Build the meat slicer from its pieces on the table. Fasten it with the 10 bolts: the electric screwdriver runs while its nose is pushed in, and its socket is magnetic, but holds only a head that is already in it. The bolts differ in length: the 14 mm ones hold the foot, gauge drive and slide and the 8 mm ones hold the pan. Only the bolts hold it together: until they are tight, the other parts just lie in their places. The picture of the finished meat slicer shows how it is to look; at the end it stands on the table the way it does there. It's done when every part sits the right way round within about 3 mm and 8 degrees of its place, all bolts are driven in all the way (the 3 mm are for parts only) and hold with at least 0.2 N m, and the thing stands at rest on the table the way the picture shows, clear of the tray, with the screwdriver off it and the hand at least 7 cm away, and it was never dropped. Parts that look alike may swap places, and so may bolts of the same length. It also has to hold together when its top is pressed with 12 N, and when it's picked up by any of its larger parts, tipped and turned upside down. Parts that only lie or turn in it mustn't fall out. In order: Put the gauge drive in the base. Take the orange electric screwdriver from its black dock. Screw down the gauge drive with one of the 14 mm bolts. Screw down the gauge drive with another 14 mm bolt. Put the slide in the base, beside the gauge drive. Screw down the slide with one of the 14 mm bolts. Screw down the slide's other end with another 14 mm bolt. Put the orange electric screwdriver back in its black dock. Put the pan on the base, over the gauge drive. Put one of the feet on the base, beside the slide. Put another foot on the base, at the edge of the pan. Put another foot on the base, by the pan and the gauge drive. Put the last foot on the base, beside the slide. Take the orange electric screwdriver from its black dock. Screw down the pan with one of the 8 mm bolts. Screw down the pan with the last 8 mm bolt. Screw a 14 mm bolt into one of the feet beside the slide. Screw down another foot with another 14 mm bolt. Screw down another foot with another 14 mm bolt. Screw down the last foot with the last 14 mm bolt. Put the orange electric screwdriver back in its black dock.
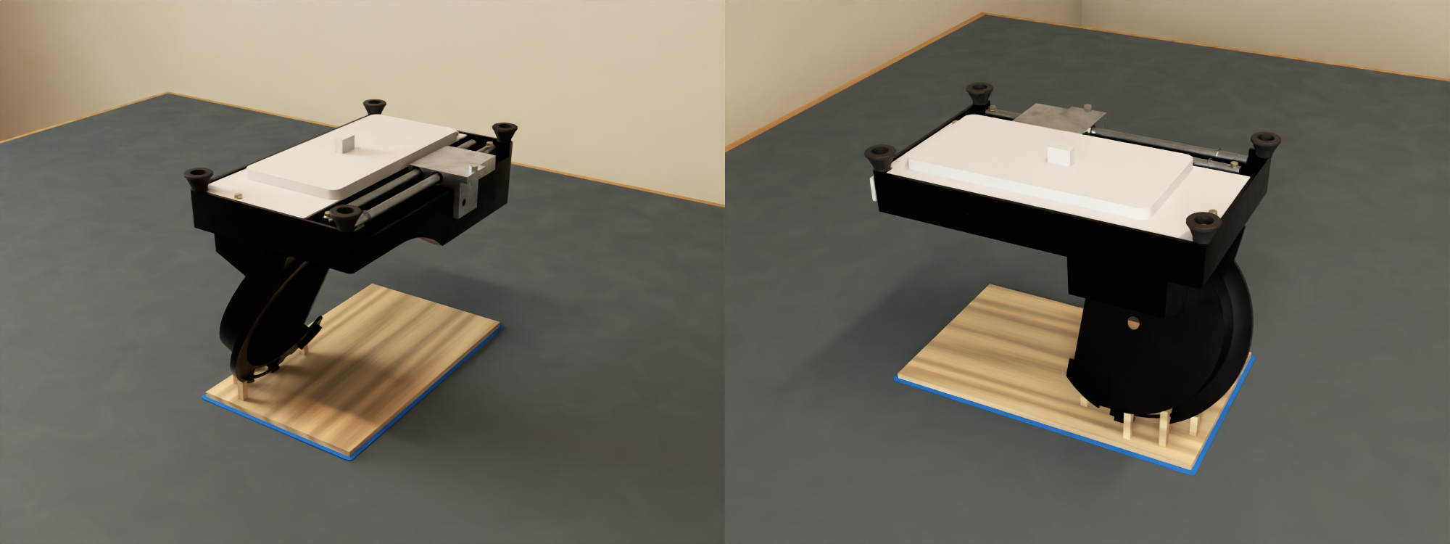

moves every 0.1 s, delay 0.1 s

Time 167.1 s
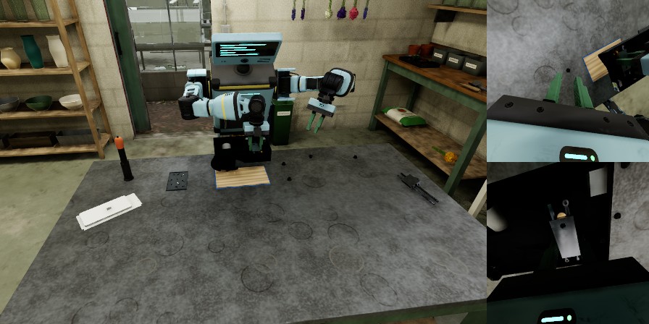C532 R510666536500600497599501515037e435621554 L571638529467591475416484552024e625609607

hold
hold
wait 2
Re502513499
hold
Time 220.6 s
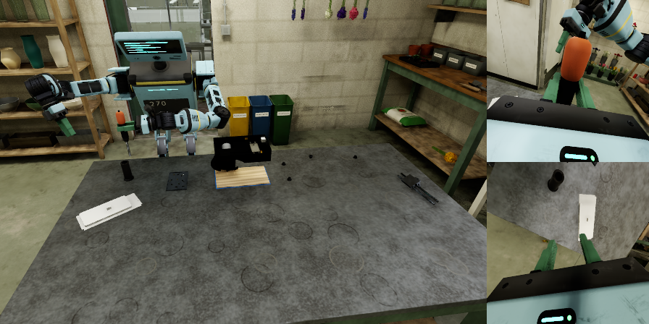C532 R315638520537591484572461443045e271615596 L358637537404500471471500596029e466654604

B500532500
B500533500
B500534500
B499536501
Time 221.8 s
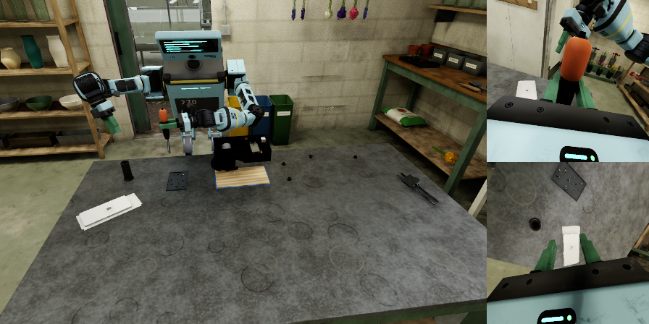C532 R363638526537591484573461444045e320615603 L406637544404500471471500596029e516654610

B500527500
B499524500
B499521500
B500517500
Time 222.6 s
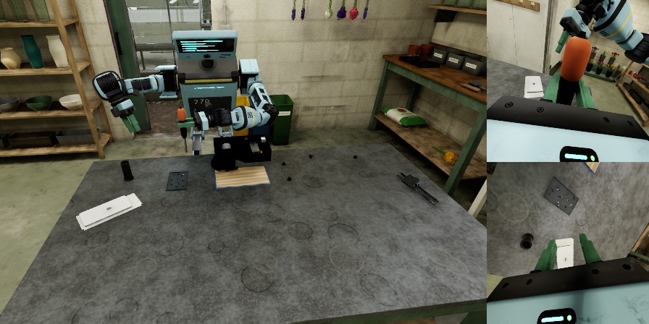C532 R380638528537591484573461444045e335615604 L422637546404500471471500596029e530654612

hold
hold
hold
hold
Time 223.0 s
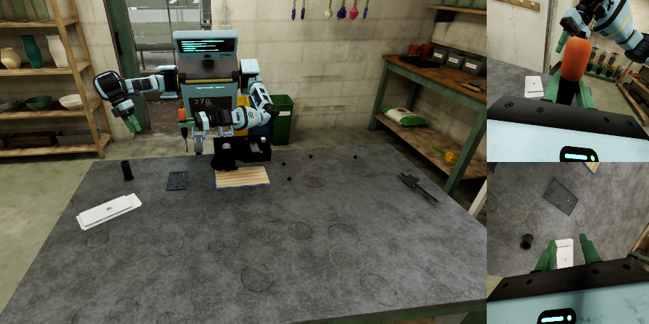C532 R380638528537591484573461444045e336615605 L422637546404500471471500596029e531654612

hold
hold
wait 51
R501501500500501500500 L501498500
R502505500502504500500 L503494500
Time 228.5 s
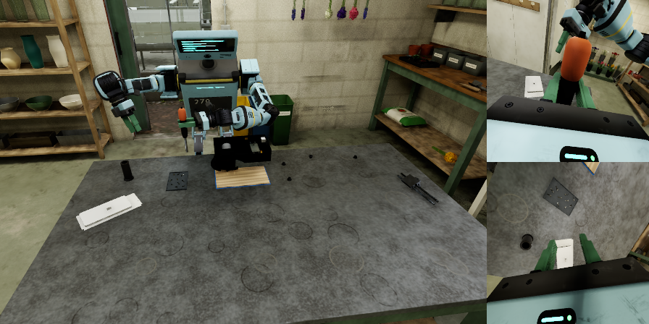C532 R380638528537591484572461443045e336615605 L423637546404500471471500596029e531654612

R505510500504508501464 L506489501500501500500
R511517500506513501500 L510481502500502500500
R516524500508519501500 L515474502500503500500
R518529500510524502500 L520468502500504500500
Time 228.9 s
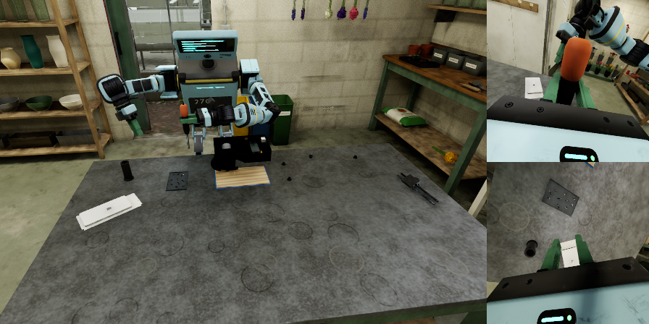C532 R384644528534593485563466430022e337617604 L426631546404500472472500596029e533651612

R520533500512528502500 L522465503500504500500
R521535499511529502500 L520468502500503500500
R522535499510529503500 L516473502500503501500
R521536499510530503500 L512481501
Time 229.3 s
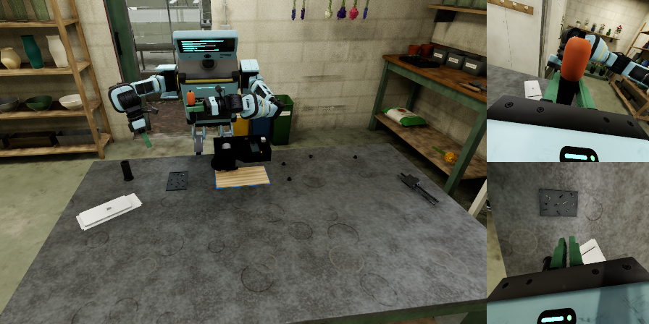C532 R393659528525596489528482406007e341621600 L435617547402500478478499598029e537645612

R520534500509529503500 L507489500499501500500
R520534501508530504500
R519534501508530504500
R520534501507530504500
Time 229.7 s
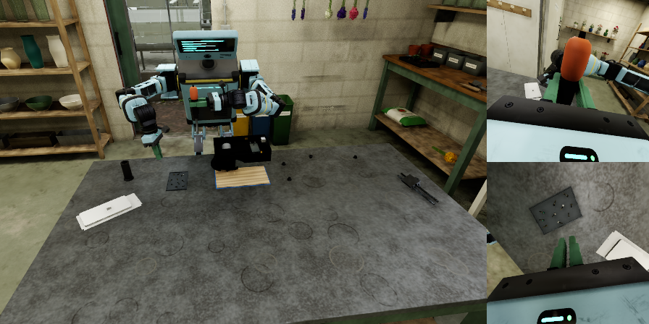C532 R402674528516599493484495401007e350625596 L437613547402500479479500598029e539642612

R520534500506530505500
R521534500505530505500
R520535500504530505500e529510493
R518531500503526505500
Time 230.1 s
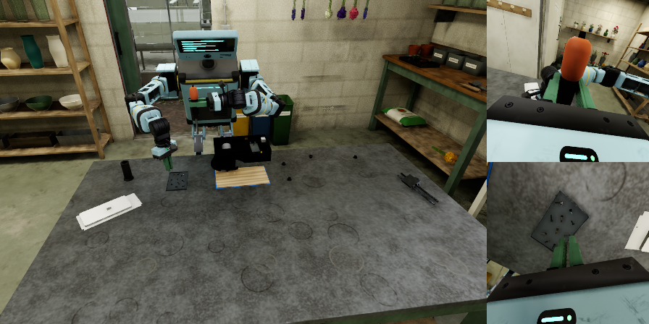C532 R411690528506600497441501419007e361631592 L437613547402500479479500598029e539642612

R515524500502521504500
R510516500501514503500
R506509500501508502500
hold
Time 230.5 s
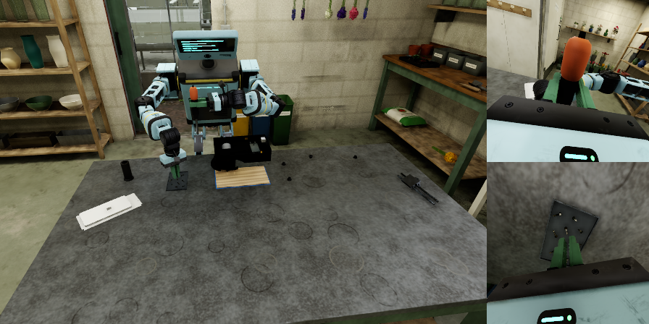C532 R416699527500600499421500438007e372635590 L437613547402500479479500598029e539642612

R501501500500501500500
hold
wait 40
R499501500
R499507500500499500500
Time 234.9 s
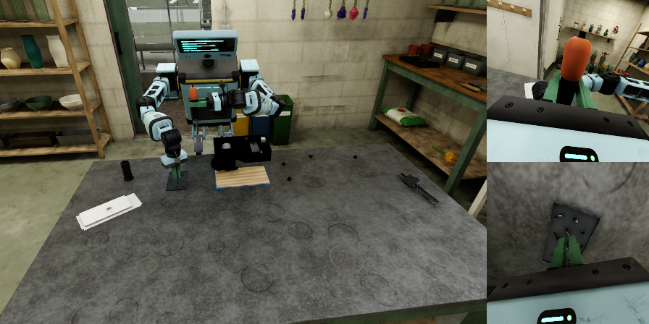C532 R417700527500600500420500440007e373635590 L437613547402500479479500598029e539642612

R499512500500498500500
R500513499
R500511499
R500509500
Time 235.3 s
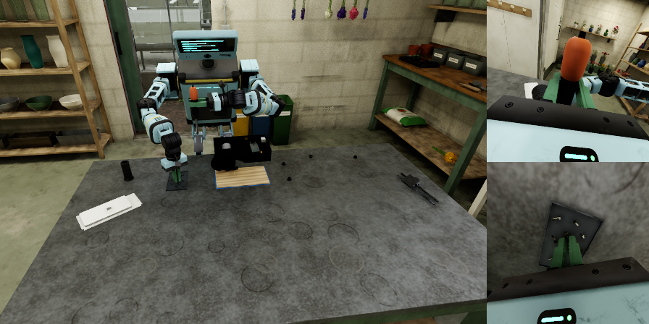C532 R417705527500600500421500438007e375638590 L437613547402500479479500598029e539642612

R499506500
hold
R500500500
R500500500500499500503
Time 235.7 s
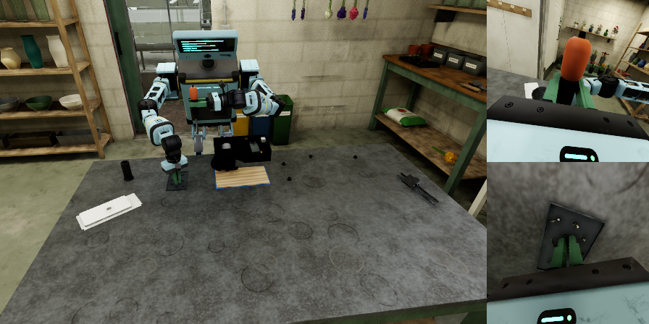C532 R417707527500600500421500439007e375639591 L437613547402500479479500598029e539642612

R500500500500499500503
R500500500500500500503
R501499500500500500497
hold
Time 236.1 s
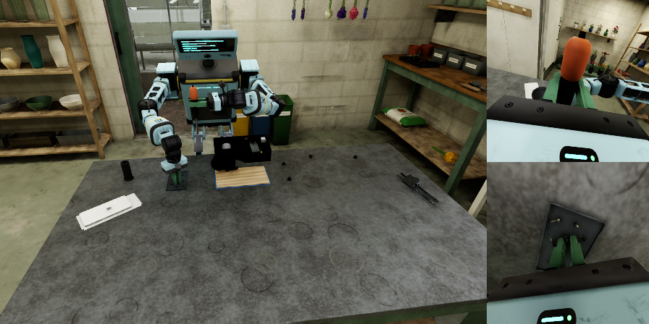C532 R417707527500600500421500438011e375639591 L437613547402500479479500598029e539642612

R501500499
R501500499
hold
hold
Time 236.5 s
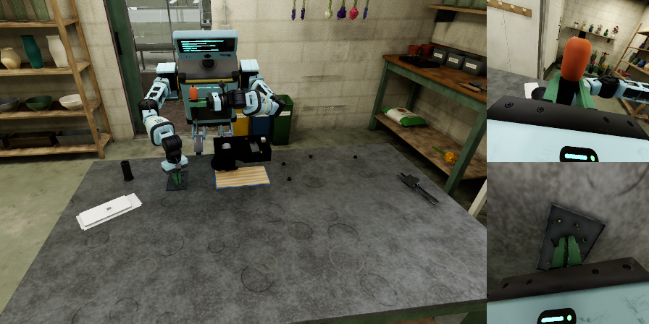C532 R417707527500600500422500438005e376639591 L437613547402500479479500598029e539642612

hold
hold
hold
R500500500500500500495
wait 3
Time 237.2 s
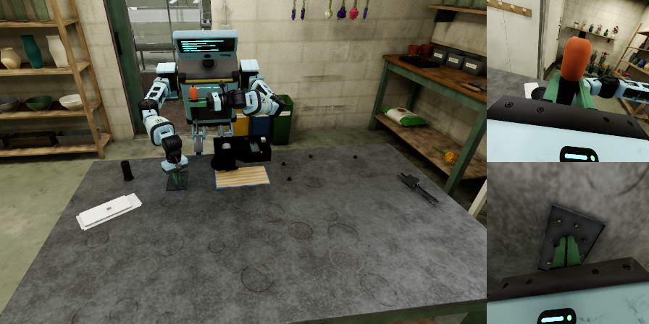C532 R417707527500600500422500438002e376639591 L437613547402500479479500598029e539642612

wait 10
R500499500
R500496500
R501492501500499498500
R502488503500498496500
R505483505499495492500
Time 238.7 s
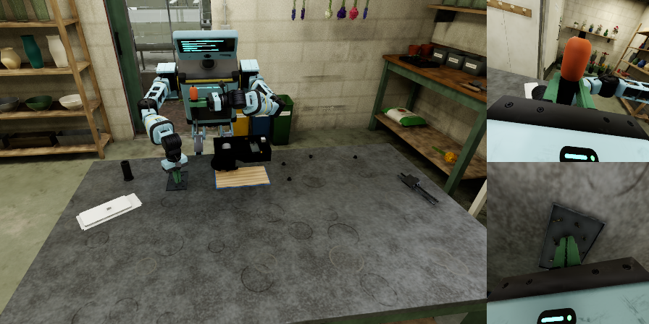C532 R417704527502600500422501437002e375638591 L437613547402500479479500598029e539642612

R510480507498492486500
R514478510497489480500
R518476513495486475500
R519474515494484472500
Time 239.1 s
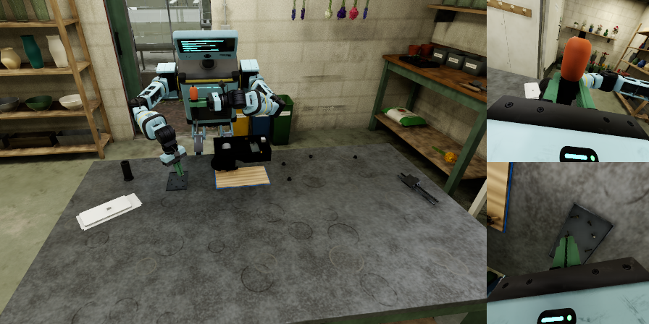C532 R423695530525597497434515427002e364637592 L437613547402500479479500598029e539642612

R519473516492484472500
R519473516490486472500
R518472516489487472500
R517471515487487471500
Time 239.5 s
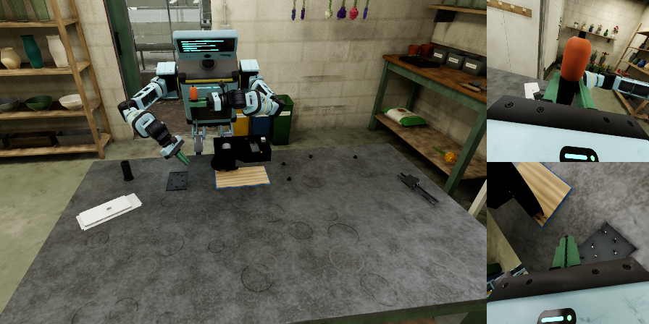C532 R431683537563577495462526411002e348643598 L437613547402500479479500598029e539642612

R518471515486489471500
R517471515486491472500
R516471515485492473500
R513473513485494475500
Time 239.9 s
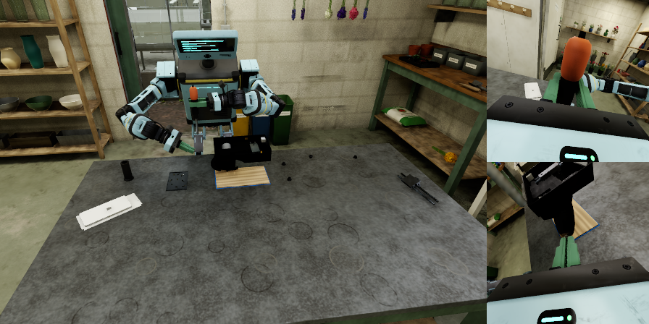C532 R438670544590543494486516402002e341653606 L437613547402500479479500598029e539642612

R511474512487496479500
R507477508491497486500
R504482505495498492500
R503488503498499496500
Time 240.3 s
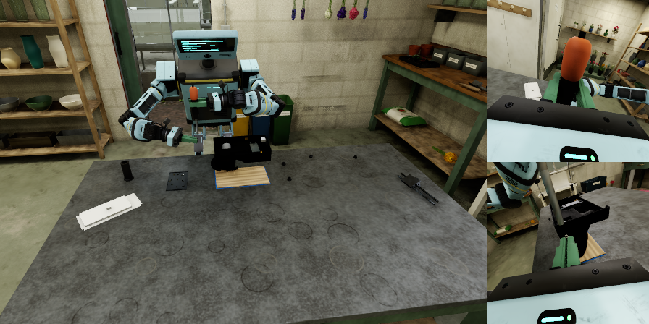C532 R442659548598518494494501400002e341663610 L437613547402500479479500598029e539642612

R502492501
R501496500
R500498500
hold
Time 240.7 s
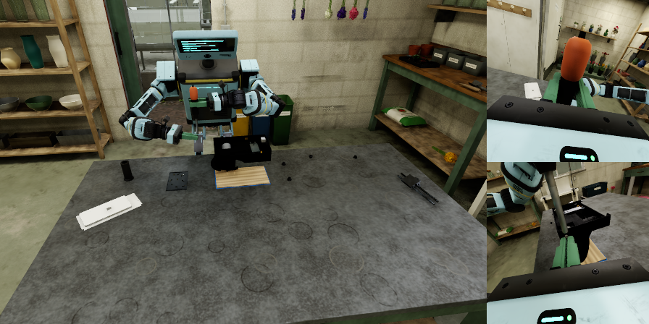C532 R443656549599515495495500400002e341663610 L437613547402500479479500598029e539642612

hold
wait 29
R501497500500500499500
R502495500
R501496500500500499500
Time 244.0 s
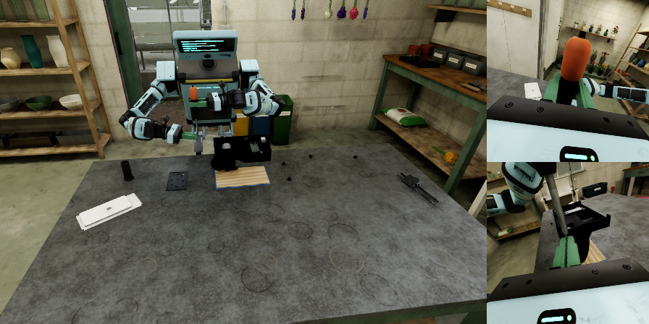C532 R443655549599514495495500400002e341663610 L437613547402500479479500598029e539642612

R500497500
hold
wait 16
R501499500
R501497500
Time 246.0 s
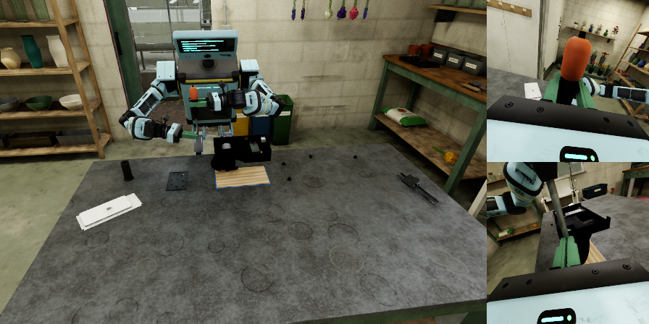C532 R443654548599514495495500400002e341663610 L437613547402499479479500598029e539642612

R501495500
R500495500
R500495500
hold
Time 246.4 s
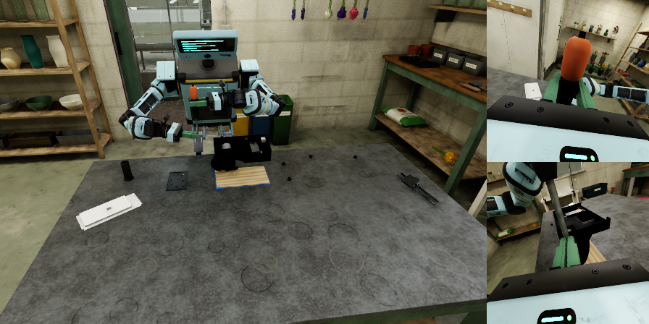C532 R443653548599515495495500400002e341662609 L437612547402499479479501598029e539642612

hold
hold
hold
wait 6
R501497500
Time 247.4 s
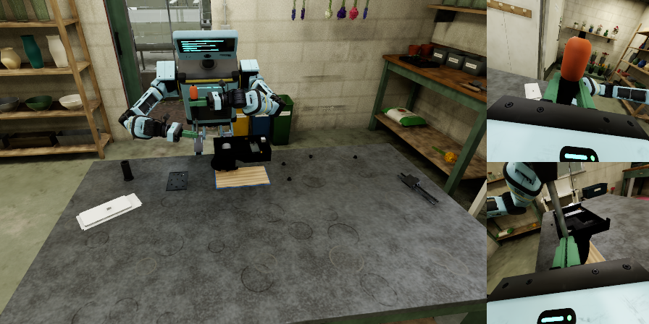C532 R443653548599515495495500400002e341662609 L437612547402499479479501598029e539642612

hold
hold
hold
hold
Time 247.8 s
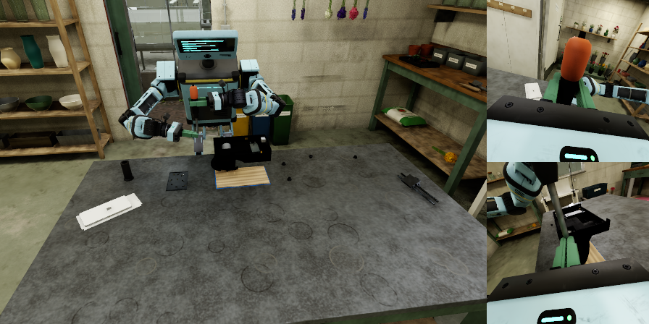C532 R444652548599515495495500400001e341662609 L438612547402500479479501598029e539642612

hold
hold
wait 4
R500500501
R500502501
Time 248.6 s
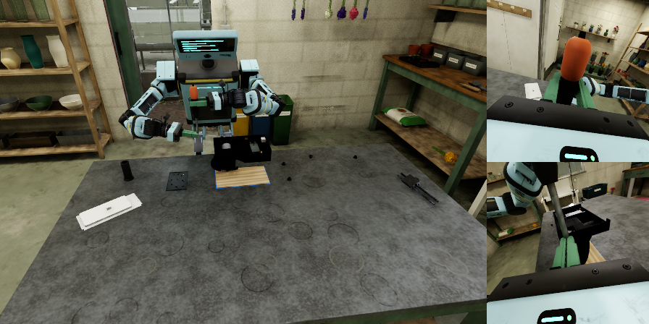C532 R444652548599514495495500400002e341662609 L438612547402500479479501598029e539642612

R500503500500500500514
R500503500500500500510
R500503500
hold
